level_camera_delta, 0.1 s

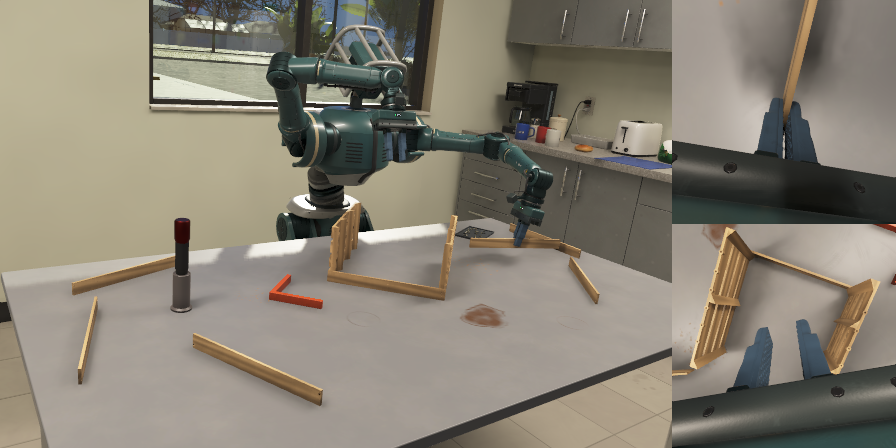R 182 258 1587, 12 93 -36, -95 0 -32, 26. L 617 531 1802, -20 98 -4, -21 0 98, 4. Base. Camera 589, 2 28 96, 100 -8 0

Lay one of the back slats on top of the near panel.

R500500500 L489460497500500500496
